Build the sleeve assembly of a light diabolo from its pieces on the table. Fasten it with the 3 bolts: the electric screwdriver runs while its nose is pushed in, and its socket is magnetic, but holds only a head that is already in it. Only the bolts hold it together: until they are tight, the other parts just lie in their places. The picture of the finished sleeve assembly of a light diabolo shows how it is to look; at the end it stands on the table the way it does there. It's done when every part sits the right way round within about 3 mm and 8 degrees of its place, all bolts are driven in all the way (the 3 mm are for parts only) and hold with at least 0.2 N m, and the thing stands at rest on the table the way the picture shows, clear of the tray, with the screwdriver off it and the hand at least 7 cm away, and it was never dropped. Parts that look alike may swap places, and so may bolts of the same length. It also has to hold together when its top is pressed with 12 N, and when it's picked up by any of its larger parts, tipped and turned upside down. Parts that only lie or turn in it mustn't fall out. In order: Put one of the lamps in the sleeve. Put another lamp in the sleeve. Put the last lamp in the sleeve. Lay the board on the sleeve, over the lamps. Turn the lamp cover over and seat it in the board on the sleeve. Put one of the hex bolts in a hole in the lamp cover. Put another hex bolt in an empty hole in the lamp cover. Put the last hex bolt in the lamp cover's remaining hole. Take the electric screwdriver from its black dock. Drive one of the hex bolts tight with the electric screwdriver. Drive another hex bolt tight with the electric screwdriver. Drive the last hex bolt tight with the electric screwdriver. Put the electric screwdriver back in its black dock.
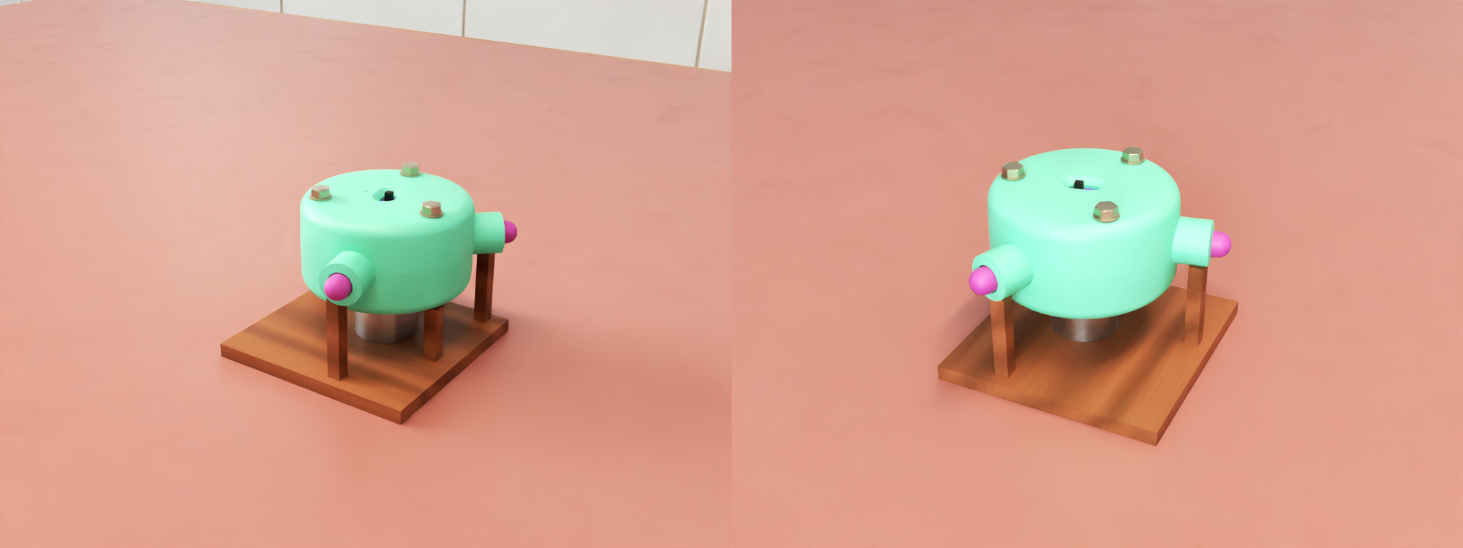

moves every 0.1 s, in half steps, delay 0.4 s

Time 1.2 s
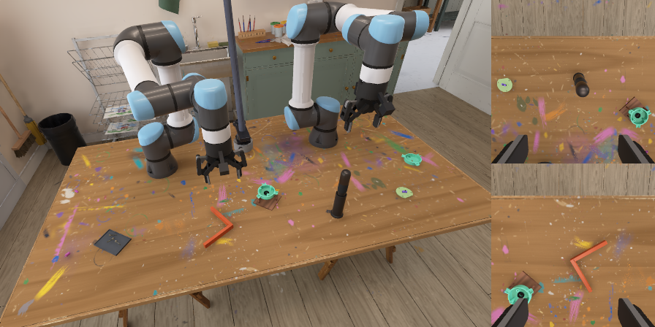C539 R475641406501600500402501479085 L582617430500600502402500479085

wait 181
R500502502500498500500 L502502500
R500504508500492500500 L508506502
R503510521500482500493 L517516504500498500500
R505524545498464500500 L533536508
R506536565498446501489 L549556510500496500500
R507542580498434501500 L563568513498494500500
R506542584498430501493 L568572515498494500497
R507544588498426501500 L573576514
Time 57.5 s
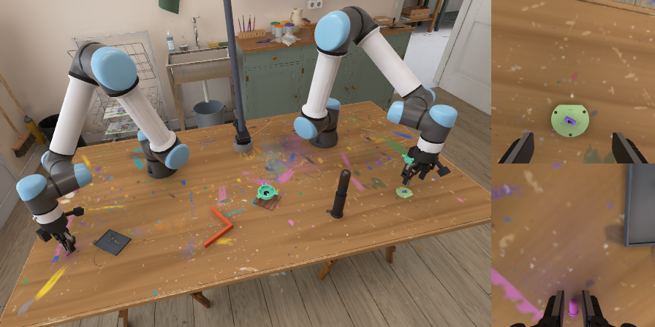C539 R328707396497600492588499452019 L651690446499600499407498462076

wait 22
R494498499502500500500
R486496497504500499500
R479494495509500496500
R475494494510498494500
R481500495507498496500
R488506497505500497500
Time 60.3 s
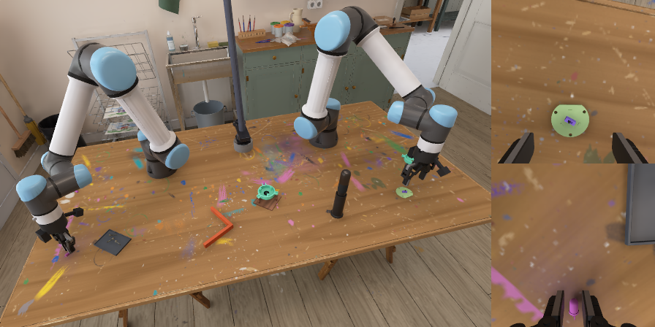C539 R327707395497600493588499452019 L651690446499600499407498462076

R497508497
R500504498
R505504497
R507504496
R510506494
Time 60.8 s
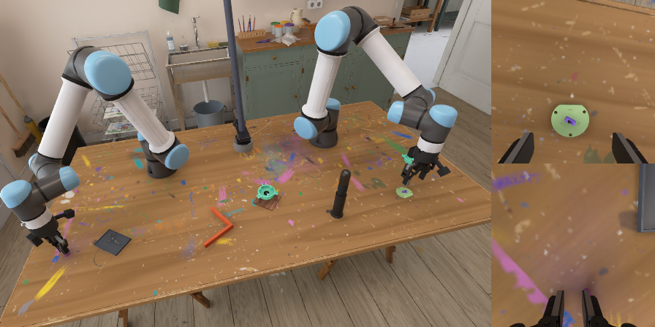C539 R323706394501600499588499452019 L651690446499600499407498462076

R509506496
R509502498
R506500499
R508496502497500503500
R513494505493500504500
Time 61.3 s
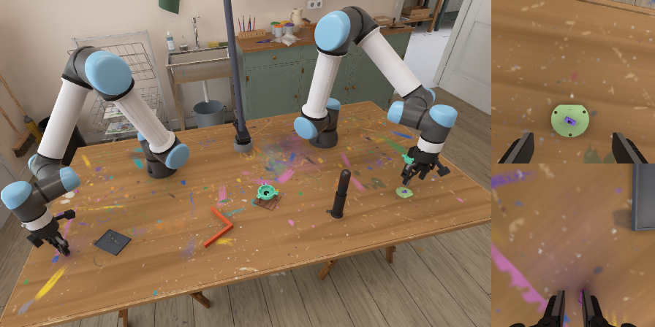C539 R324706393501600499588499452019 L651690446499600499407498462076

R518498509491500504500
R518504511491500504500
R513506505
R506506501498500501500
R502504500
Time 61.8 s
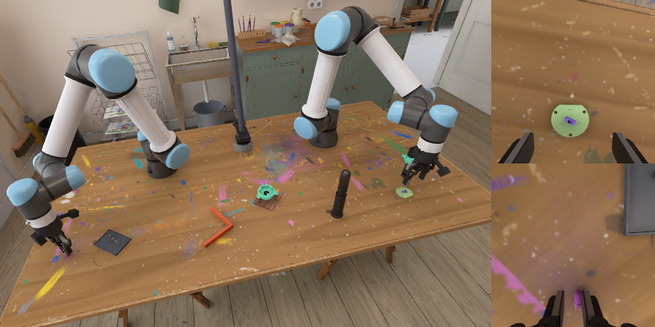C539 R327706394499600496588499452019 L651690446499600499407498462076

hold
hold
hold
hold
hold
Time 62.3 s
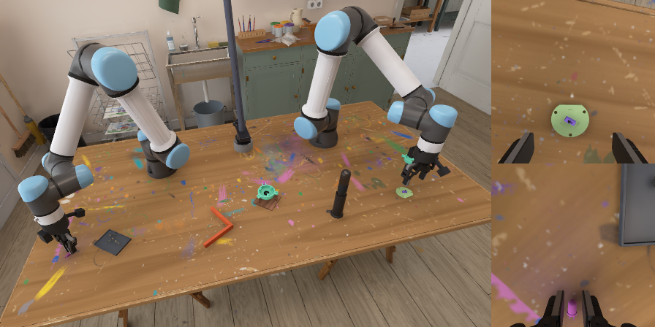C539 R329707395497600492588499452019 L651690446499600499407498462076

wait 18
R500502500500502500500
R500502500500504502500
R500504500498506501500
R500504500498508501500
R500508500498506500500
R500510500
R500510500500502500500
R500506500
R500500500
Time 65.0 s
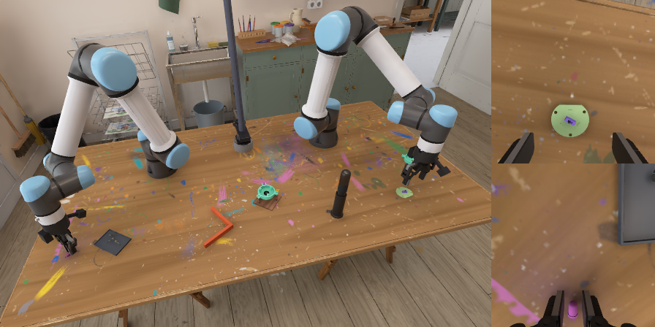C539 R329708395496600491586499448019 L651690446499600499407498462076

hold
hold
hold
hold
hold
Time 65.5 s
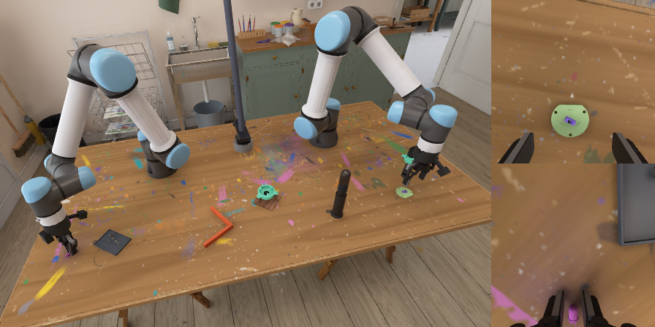C539 R329709395496600491585499447019 L651690446499600499407498462076

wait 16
R500500500500500500489
hold
hold
hold
R500500500500500500497
R500500500500500500505
hold
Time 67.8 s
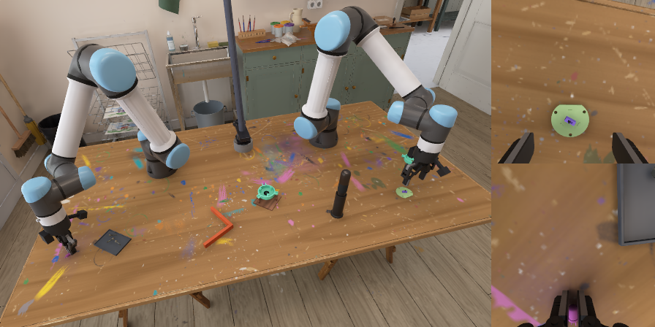C539 R329709395496600491585499447008 L651690446499600499407498462076

hold
hold
hold
hold
hold
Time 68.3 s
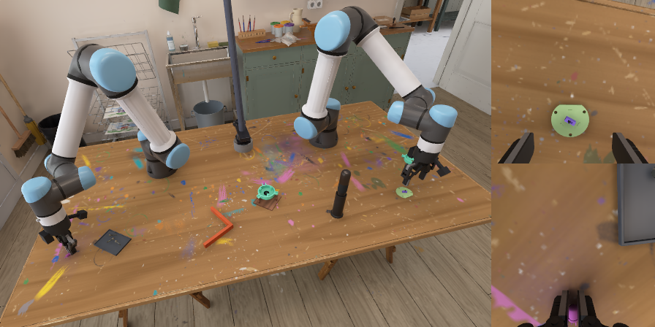C539 R329709395496600491585499447009 L651690446499600499407498462076

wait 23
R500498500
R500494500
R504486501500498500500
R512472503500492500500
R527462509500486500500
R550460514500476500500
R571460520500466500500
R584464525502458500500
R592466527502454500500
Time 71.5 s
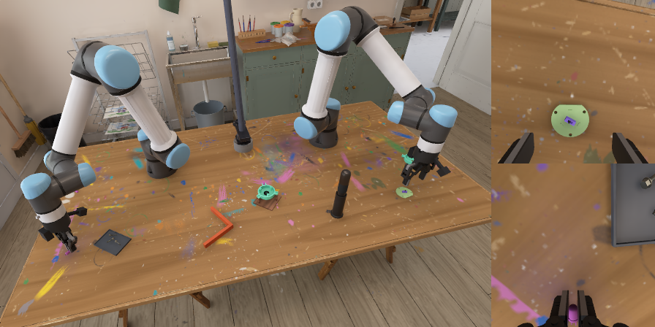C539 R331704395496599491587499450009 L651690446499600499407498462076

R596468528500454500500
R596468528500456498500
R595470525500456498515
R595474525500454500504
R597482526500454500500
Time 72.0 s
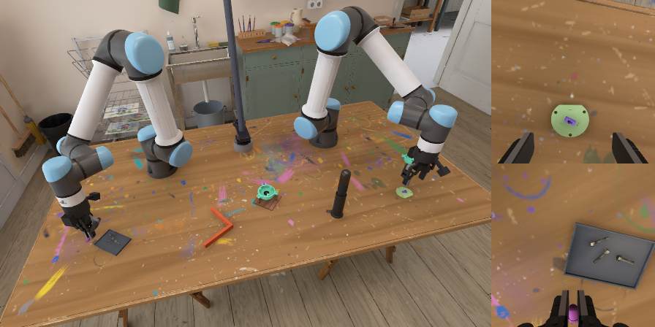C539 R352694402498599489599500484009 L651690446499600499407498462076

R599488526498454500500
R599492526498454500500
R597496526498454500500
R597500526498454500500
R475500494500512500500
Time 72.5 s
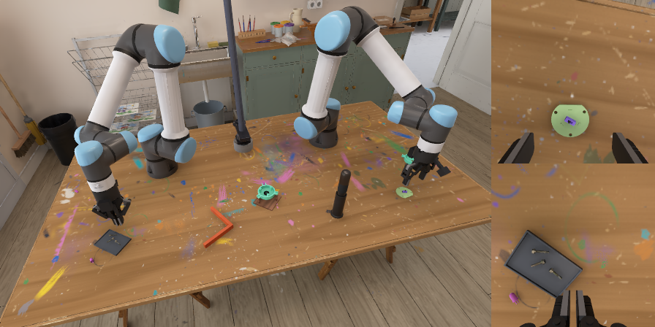C539 R378688409502599488597502526006 L651690446499600499407498462076

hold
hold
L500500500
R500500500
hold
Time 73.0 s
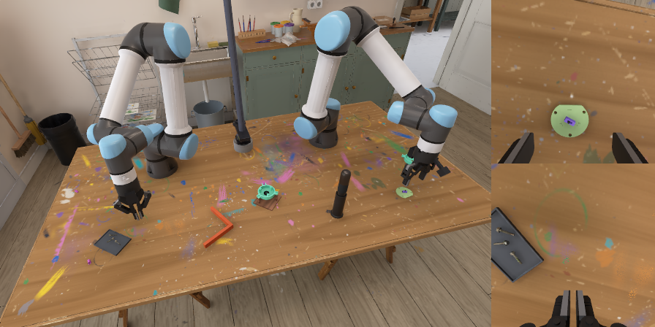C539 R388687412502599487591504542006 L651690446499600499407499462076

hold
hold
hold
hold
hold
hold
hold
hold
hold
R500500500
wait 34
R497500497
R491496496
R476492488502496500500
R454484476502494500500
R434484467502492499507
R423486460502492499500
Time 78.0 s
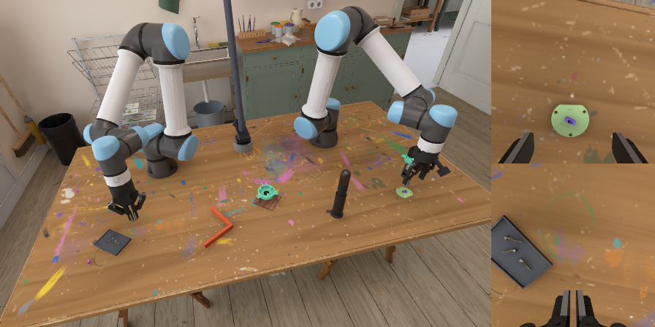C539 R388687412503599487591503541006 L651690446499600499407498462076

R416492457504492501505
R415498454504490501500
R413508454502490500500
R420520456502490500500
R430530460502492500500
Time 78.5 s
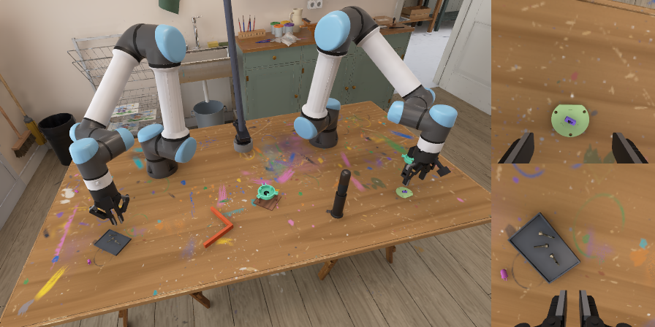C539 R374683405504599489589501546013 L651690446499600499407498462076

R438536466502492500500
R454532476502494500500
R474520487
R487508493
hold
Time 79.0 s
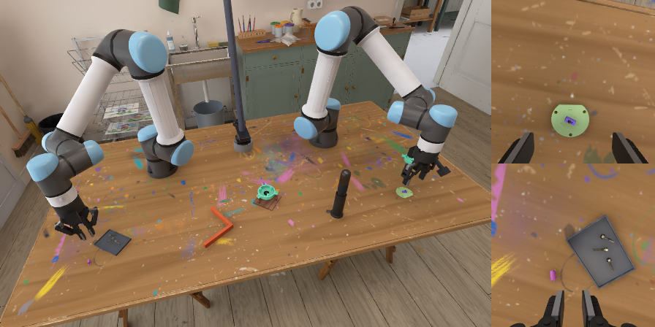C539 R352687393505600493584500554019 L651690446499600499407498462076

hold
hold
hold
hold
R500500500500498500500
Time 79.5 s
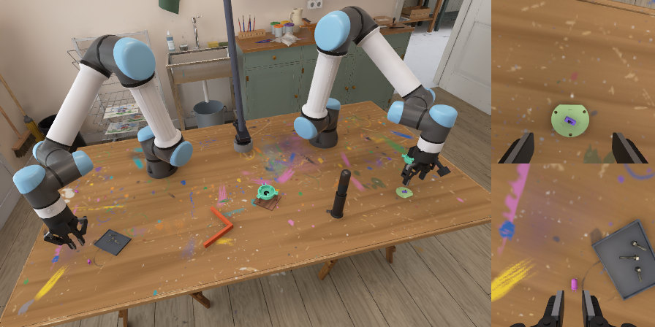C539 R345691389505600494583499556019 L651690446499600499407498462076

hold
hold
hold
hold
hold
hold
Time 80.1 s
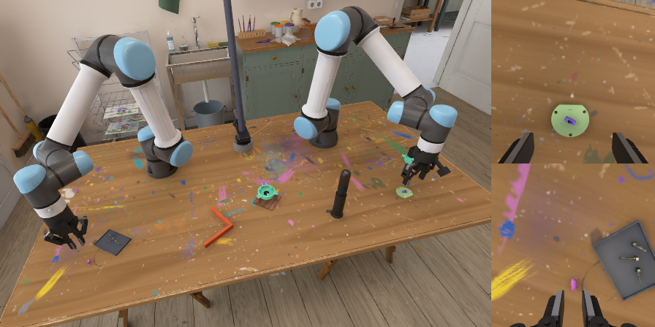C539 R345691389505600494582499557019 L651690446499600499407498462076

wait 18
R500502500
R500510498
R502522499
R505542495
R508556492498498500500
R508558492
R505544495
R502526499
R502512500
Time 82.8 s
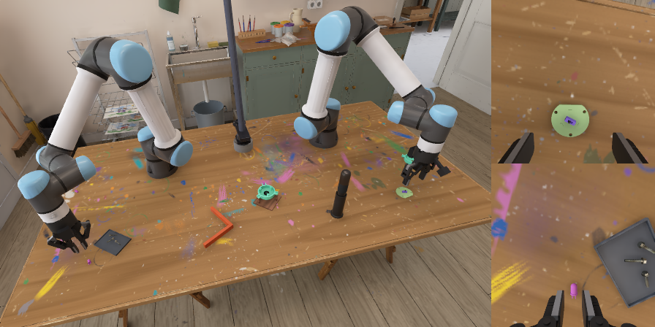C539 R346698388505600494582499557019 L651690446499600499407498462076

hold
R500502500
hold
hold
hold
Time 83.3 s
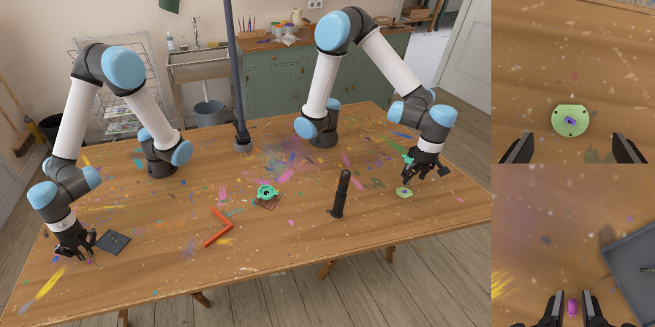C539 R347706387505600493582500557019 L651690446499600499407498462076

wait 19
R500502500
R500504500
R500506498501500502500
R500506498
R500508500
R500508500
R500508500
R500506500
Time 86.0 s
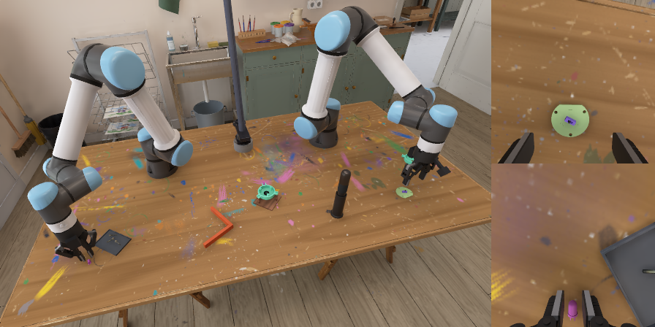C539 R347707387505600493582500557019 L651690446499600499407498462076

hold
R500500500
hold
hold
hold
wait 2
